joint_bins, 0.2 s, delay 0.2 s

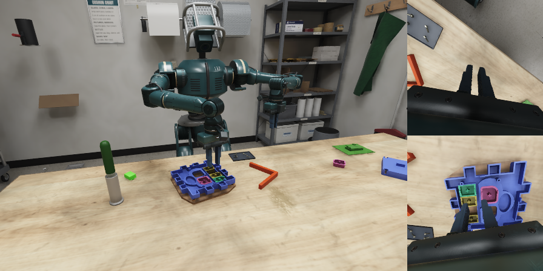R joints 82 14 -87 60 -98 87 25, 579 -87 100, 1 0 -100, 35 -94 1, 26. L joints 66 72 -67 127 84 -94 74, 351 290 138, 0 0 -100, -36 93 0, 13. Torso joints 350. Base. Camera 1241 -264 466, -92 20 -35, 22 98 -2

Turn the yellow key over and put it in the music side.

128 158 127 158 129 127 81 119 128 128 128 128 128 128 128 29 128 128 128 128
